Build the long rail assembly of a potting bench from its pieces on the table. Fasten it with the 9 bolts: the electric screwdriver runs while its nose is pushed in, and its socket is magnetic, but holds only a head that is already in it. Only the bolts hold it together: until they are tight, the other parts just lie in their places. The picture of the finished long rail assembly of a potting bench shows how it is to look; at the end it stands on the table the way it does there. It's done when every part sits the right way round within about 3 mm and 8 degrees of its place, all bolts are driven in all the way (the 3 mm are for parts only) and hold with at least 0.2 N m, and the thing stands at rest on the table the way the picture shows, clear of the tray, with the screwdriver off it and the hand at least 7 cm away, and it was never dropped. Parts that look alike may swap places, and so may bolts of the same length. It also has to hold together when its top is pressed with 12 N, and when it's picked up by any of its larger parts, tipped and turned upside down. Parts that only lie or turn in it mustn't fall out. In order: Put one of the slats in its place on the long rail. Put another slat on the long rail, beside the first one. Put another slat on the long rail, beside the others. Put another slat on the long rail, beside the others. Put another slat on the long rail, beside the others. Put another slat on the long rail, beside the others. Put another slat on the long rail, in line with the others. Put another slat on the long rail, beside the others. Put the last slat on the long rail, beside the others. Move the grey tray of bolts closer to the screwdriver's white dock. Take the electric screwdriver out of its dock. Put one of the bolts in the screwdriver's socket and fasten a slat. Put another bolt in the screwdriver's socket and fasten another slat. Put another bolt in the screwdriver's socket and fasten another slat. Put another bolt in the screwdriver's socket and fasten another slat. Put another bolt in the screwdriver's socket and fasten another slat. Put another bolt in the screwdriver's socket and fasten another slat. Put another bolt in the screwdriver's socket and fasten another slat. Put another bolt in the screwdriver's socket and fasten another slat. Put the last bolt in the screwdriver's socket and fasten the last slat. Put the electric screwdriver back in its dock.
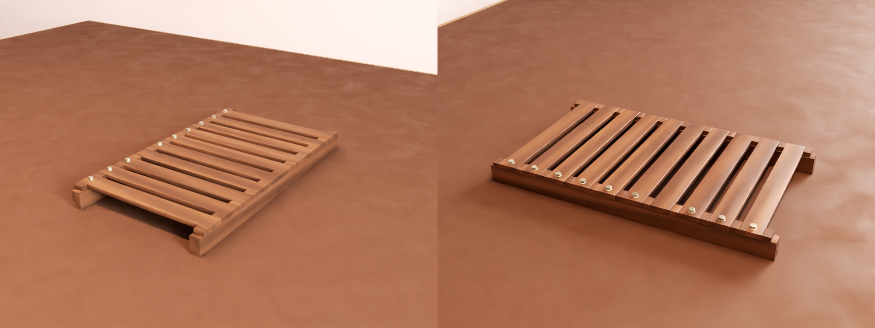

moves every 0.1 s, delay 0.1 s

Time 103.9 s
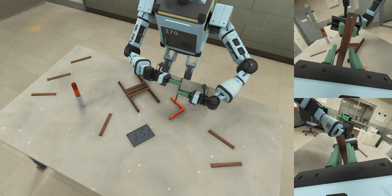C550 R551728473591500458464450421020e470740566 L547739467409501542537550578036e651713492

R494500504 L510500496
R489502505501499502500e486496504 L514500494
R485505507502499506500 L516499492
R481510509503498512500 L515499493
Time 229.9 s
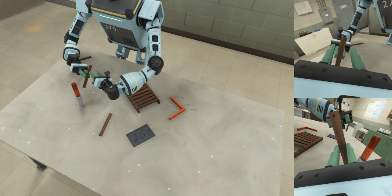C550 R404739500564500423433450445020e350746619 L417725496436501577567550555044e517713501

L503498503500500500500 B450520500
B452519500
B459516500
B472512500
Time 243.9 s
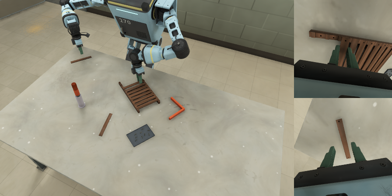C550 R365762593500600500544500410046e337699665 L486774520512597479549476416020e550696515

L500501501503500501500
L500502501503500501500
L500502501503500501500
hold
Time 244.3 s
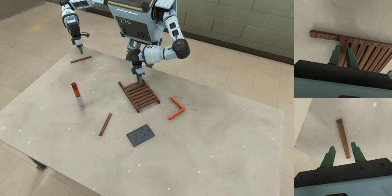C550 R365762593500600500544500410046e337699665 L486774521511598482549479415020e551696516

L500501500
hold
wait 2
L500500500500500500515
L500500500500500500507
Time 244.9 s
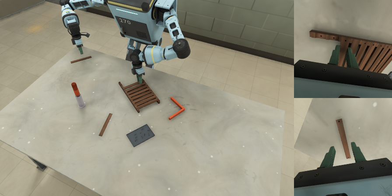C550 R365762593500600500544500410046e337699665 L486774521510598483549480415024e552696516

hold
hold
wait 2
L500499500500500500519
L499496501501500500500
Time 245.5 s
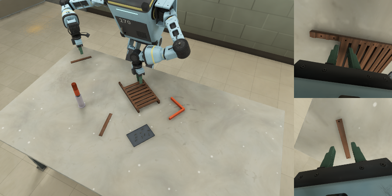C550 R365762593500600500544500410046e337699665 L486774521510598483549480415027e552696516

L499491501
L498483500502500501500
L496475498503500502500
L494471497505500503500
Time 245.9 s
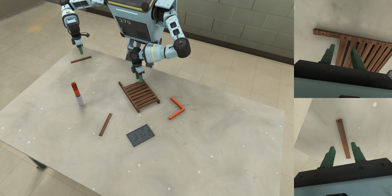C550 R365762593500600500544500410046e337699665 L484767521508599486549484414046e553693516

L494471496506500503500
L496476496505500503500
L496483497503500502500
L497491498502500501500
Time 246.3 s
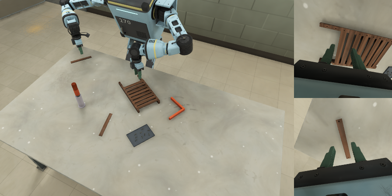C550 R365762593500600500544500410046e337699665 L482757519504600493550492414046e556688516

L499497499
hold
hold
L500500500
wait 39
R500501499500500500490
R499504499
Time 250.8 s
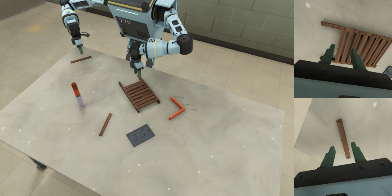C550 R365762593500600500544500410046e337700665 L482756519504600494550493414046e556688516

R498508499
R497513498
R495518496e501504496
R494522495500499500500
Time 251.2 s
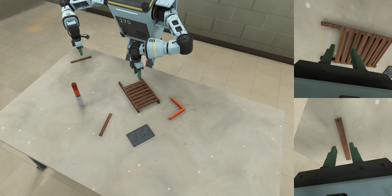C550 R363767592500600500544500410036e338701664 L482756519504600494550493414046e556687516

R494522496
R496522498
R498518498
R500514499
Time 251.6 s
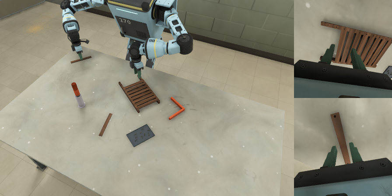C550 R361777591500600500544500410036e339705662 L482756519504600494550493414046e556687516

R500511500
R500507500
R500504500
hold
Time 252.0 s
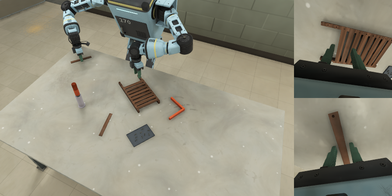C550 R361780591500600500544500410036e339706662 L482756519504600494550493413046e556687516

hold
R500500500500500500464
hold
hold
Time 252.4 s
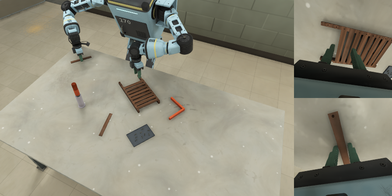C550 R361780591500600500544500410020e339707662 L482756519504600494550493414046e556687516

hold
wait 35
R500498500 L498499499500500502503
R500494500 L493497497500500504500
R501487499500500499500 L487494495500500507495
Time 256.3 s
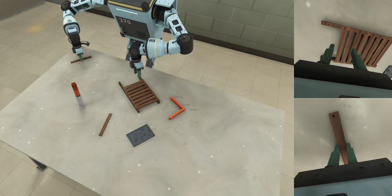C550 R361779591500600500544500410020e339706662 L481755518501600494550494414049e556687516

R502480498500501498500 L479491492500500512500
R505474494500503495500 L472490489501500516500
R510470487501506491500 L466488487501501519500
R516468480502509486500 L463487487500501521500
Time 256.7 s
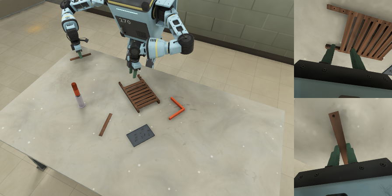C550 R364768588507600500540497408020e338704661 L469751514479598495549506413044e557688516

R521468474503512481500 L462485487500500522500
R525468470503513477500 L463484487500500522500
R527468467504514476500 L464483486500501522500e500505500
R526467467506514476500e502509470 L464483489501501522500
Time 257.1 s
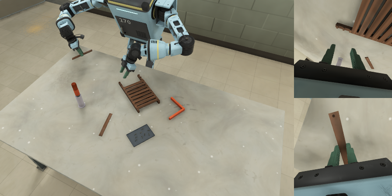C550 R374754575538592501520493402020e338708650 L453744508449586495544521413044e558691517

R525465467507513476500 L465483494501501522500
R524464466507513476500 L468482502500501522500
R525465466509512476500 L472483510501501522500
R525465467510511476500 L474482519501501522500
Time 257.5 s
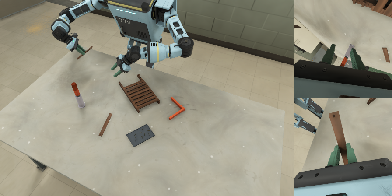C550 R385739561569573501499502400020e341712636 L439737508424565497534535413044e557696518

R525465467511510476500 L477482526500500521500
R524465467512509476500 L479482531501501521500
R524465466512508476500 L480481532501501522500
R524465466513507476500 L480480531501501522500
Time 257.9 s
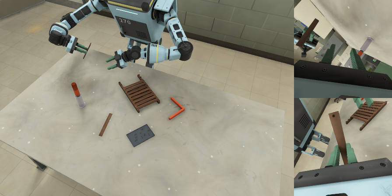C550 R395725548588547501490520402020e345715625 L431730519409542498522544413044e558703520

R523465468514505475500 L480479531501501522500
R520466470513504477500 L481481528501501520500
R517470473512503480500 L484484524501501518500
R512476479509502485500 L488488518500501514500
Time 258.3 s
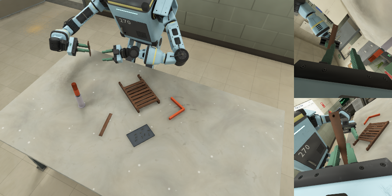C550 R405709533599511501496544410020e355718608 L422721533400510500504549413044e553726529

R508484485506502489500 L492492513500500510500e490528518
R505491491503501494500 L495495508500500506500
hold
hold
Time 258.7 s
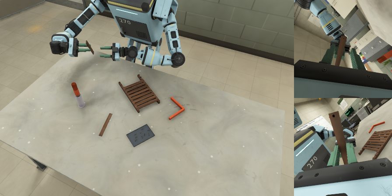C550 R407704529600500500500550413020e358718604 L419718537400500501499549413044e550733534

R500501500501501500500
hold
R500500500500500500500
hold
hold
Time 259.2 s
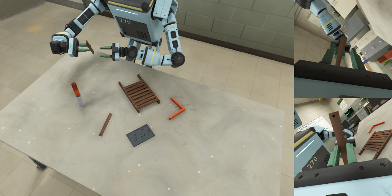C550 R407704529600500499499550414020e358719605 L419718536400500501499549413044e550733534

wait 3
L498499500501500500490
L496498499e495504503
L492497498
L488496497
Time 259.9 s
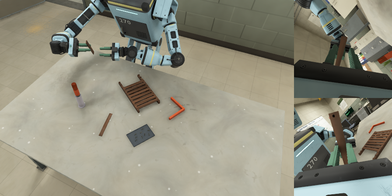C550 R407704529600500499499550413020e358718605 L418718536400500501499550414034e548734534

L484496497
L482495498
L482496499
L485497499
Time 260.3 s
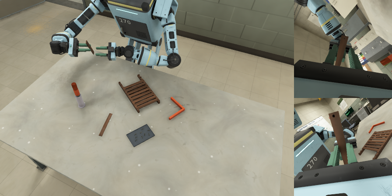C550 R407704529600500499499550414020e358718605 L412716535400500501499550414034e542734533

L489499500
L492500500
L496500500
hold
